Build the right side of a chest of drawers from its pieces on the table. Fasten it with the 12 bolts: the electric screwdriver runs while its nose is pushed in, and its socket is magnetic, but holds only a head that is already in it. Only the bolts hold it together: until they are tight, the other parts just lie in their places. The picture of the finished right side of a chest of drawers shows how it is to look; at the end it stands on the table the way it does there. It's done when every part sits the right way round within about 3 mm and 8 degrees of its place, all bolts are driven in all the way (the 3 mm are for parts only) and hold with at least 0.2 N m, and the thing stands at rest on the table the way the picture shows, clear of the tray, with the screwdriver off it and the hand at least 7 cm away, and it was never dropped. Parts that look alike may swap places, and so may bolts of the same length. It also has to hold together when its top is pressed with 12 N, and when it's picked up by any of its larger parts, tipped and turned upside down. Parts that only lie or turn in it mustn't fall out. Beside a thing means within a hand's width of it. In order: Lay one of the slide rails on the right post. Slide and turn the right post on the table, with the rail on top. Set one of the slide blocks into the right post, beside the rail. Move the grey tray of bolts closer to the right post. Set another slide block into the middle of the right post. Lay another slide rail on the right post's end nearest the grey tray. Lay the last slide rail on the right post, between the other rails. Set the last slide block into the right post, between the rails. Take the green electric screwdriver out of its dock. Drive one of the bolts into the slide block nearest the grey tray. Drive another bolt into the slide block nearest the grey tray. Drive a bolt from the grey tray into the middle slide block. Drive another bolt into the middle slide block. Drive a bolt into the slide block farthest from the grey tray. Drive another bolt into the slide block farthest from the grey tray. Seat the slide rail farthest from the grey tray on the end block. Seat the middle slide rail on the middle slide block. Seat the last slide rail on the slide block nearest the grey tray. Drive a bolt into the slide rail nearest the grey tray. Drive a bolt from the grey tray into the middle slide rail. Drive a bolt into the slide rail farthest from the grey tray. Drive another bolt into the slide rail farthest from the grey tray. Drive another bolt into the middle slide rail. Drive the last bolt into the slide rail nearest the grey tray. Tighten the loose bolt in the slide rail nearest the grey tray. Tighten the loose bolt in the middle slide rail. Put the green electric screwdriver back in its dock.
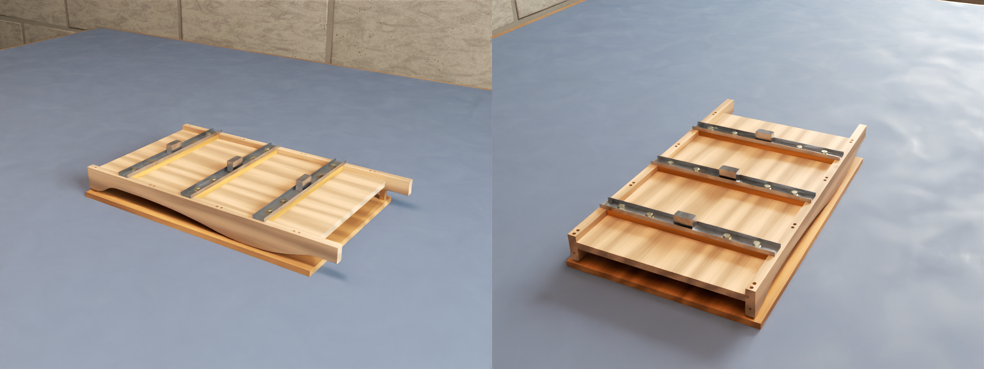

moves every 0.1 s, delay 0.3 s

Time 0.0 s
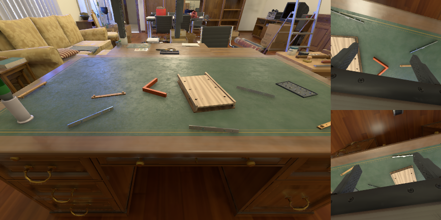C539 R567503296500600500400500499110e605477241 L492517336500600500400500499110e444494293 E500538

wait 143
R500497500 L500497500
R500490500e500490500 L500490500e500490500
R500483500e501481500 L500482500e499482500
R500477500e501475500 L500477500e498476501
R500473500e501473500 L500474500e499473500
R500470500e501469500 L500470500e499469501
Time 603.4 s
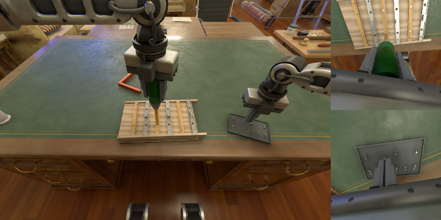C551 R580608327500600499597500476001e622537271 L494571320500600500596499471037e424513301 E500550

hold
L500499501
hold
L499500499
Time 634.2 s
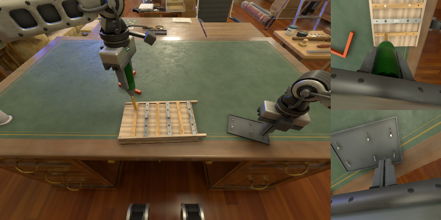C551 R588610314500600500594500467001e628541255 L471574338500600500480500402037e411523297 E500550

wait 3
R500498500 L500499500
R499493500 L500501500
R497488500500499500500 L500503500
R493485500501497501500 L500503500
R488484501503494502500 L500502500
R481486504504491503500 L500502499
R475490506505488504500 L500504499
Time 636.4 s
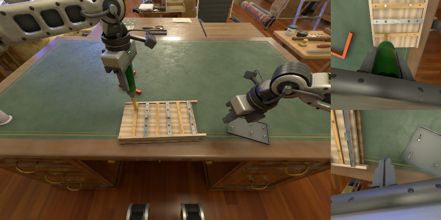C550 R552599321473594519593521531001e624545266 L471576338500600500480500402037e411525298 E500550

R468496506508484506500 Le500499500
R468497506508484506500
R468498505507484506500 L500504500
R469498505507484505500
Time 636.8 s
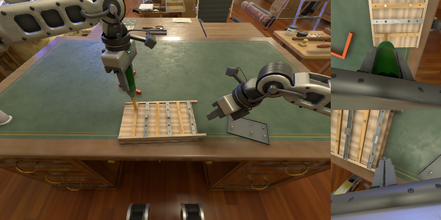C550 R538598323460589521580523555001e620548271 L471576338500600500480500402037e411525298 E500550

R469498504507484505500
R469498503507484506500 L499504500
R469498503507484506500
R469498503507484506500
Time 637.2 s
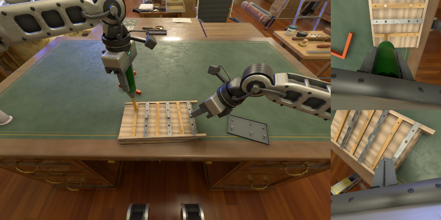C550 R524597325448583519562522575001e615551277 L471576338500600500480500402037e411524297 E500550

R469498504508484505500
R468497505508484505500 L500504499
R467496506507484506500
R468497506507485506500 L500504499
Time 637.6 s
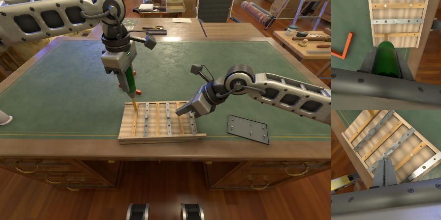C550 R510596326437577513540517590001e608556283 L471577338500600500480500402037e411524297 E500550

R469498505507485505500
R471499504507486505500
R475501503506488504500 L500504500
R480505501504491503500
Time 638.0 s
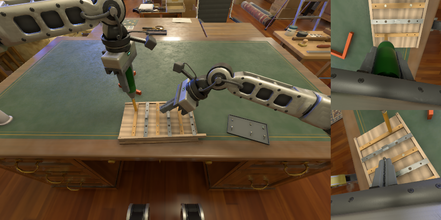C550 R496595328429570505516509598001e598559289 L471577338500600500481500402037e411524297 E500550

R485510501503494502500
R490513501
R494513500 L500504500
R495511500500500500500
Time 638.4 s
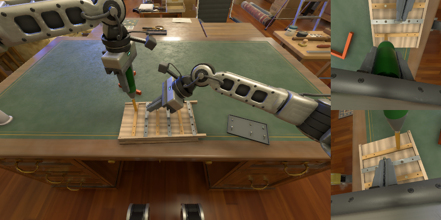C550 R485595329424565497497501600001e589563294 L471577338500600500481500402037e411524297 E500550

R497508500 L500504500
R498505500
hold
L500504500
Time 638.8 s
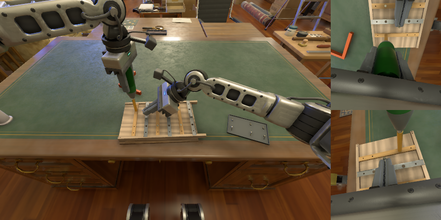C550 R482601329424565496494500600001e585565294 L471577338500600500481500402037e411525297 E500550

hold
L500504500
hold
hold
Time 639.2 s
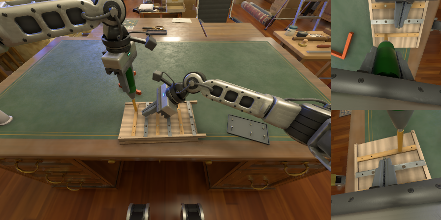C550 R481602329424565496495500600001e585566294 L471577338500600500481500402037e411525297 E500550

L500504500
hold
hold
hold
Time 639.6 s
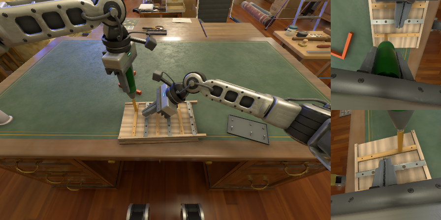C550 R481602329424565496495500600001e585566294 L471577338500600500481500402037e411525297 E500550

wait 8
R500502501 L500503500
R499505501 L500500500
R499506500 L500499500
R499506499 L500499500
L500499500
R500503500 L501498500
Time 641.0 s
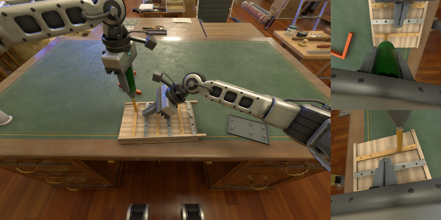C550 R481603329424565496495500600001e584566293 L471577338500600500481500402037e411524297 E500550

L500495500
L500492500
L500487499
L499484498
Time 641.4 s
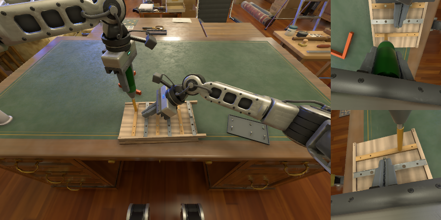C551 R481604329424564496495500600001e584567293 L471576338500600500481500402037e411524297 E500550

R501499500 L498480496
R501494499 L497470492
R501486499500499501500 L496464487
R501480499500499504500 L495463483
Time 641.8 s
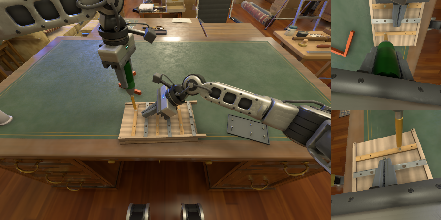C551 R481604329424564496495500600001e584567293 L471571337500600500480500402037e411522297 E500550

R501480500499499507500 L495470484
R499482500499497511500 L496479488
R497487501498496514500 L498487493
R495492501498496516500
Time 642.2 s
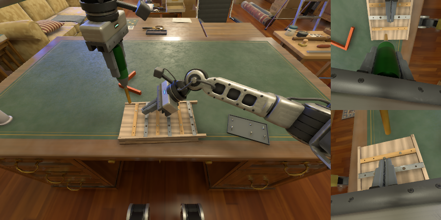C551 R481597329421562495494500600001e585565293 L469557332500600500480500402037e409516295 E500550

R494495501498496518500
R494497500498496518500
R493498499498496517500
R491498499498497514500
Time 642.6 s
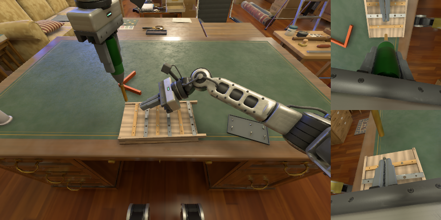C551 R480592329411543489488501599001e585570290 L468552329500600500480500402037e407514293 E500550

R488499499499498511500
R487500498499499507500
R488501499500499504500
R491501499
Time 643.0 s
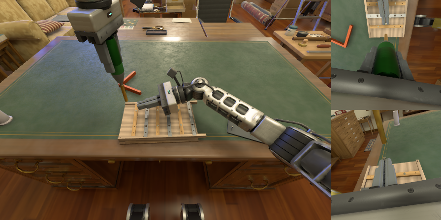C551 R476591329404521483482501598001e579579286 L468552329500600500480500402037e408514293 E500550

R494501500500500500500
hold
hold
hold
